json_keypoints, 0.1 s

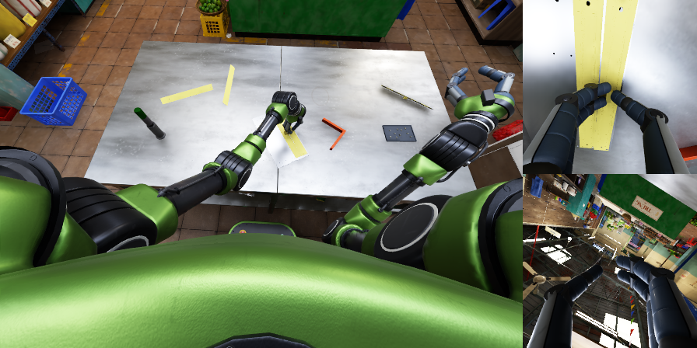R 528 -518 1212, 98 -18 -2, 14 81 -56, 19, tips 0 -19 146, 12 17 147, -12 17 147. L 635 -117 787, 1 0 -100, 48 -88 0, 1, tips 0 10 145, 12 -7 146, -12 -11 146. Base. Camera 88 2 1559, 36 2 -93, 6 -100 0
{"right": {"points": [410.3, -496.1, 1214.5, 525.6, -533.7, 1223.4, 531.1, -501.6, 1201.3], "thumb": [0.0, -19.0, 145.8], "index": [11.5, 17.4, 146.9], "middle": [-11.5, 17.5, 147.0]}, "left": {"points": [634.7, -117.5, 907.3, 640.5, -126.8, 787.4, 630.2, -108.2, 787.3], "thumb": [0.0, 9.7, 145.0], "index": [11.5, -6.8, 146.4], "middle": [-11.5, -10.7, 146.2]}, "base": [0.0, 0.0, 0.000]}

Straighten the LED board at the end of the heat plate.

{"right": {"points": [410.8, -496.2, 1214.3, 526.1, -533.7, 1223.1, 531.5, -501.8, 1201.0], "thumb": [0.0, -19.0, 145.7], "index": [11.5, 17.1, 146.9], "middle": [-11.5, 17.6, 146.9]}, "left": {"points": [635.8, -117.6, 908.2, 641.2, -126.1, 788.2, 631.4, -108.7, 788.2], "thumb": [0.0, 8.7, 144.4], "index": [11.5, -7.8, 146.4], "middle": [-11.5, -8.7, 145.8]}}
